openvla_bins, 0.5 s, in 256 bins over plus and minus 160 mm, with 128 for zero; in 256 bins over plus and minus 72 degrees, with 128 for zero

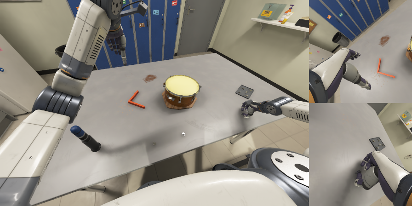R 587 68 685, 1 67 74, 29 -71 64, 14, tips 17 26 107, 17 67 108, 6 43 74, -10 41 66, -22 39 59. L -143 -211 472, 0 68 74, 30 70 -64, 96, tips 15 12 123, 21 -106 124, 4 -106 125, -13 -107 122, -28 -104 102. Base. Head -17 48. Camera 553, 0 -67 -74

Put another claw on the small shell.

129 125 124 128 128 128 37 128 128 128 128 128 128 128 128 128 128 128 128 128 128 128 128 128 128 128 128 128 255 128 128 128 128 128 128 128 128 128 128 128 128 128 128 128 128 128 128 128 128
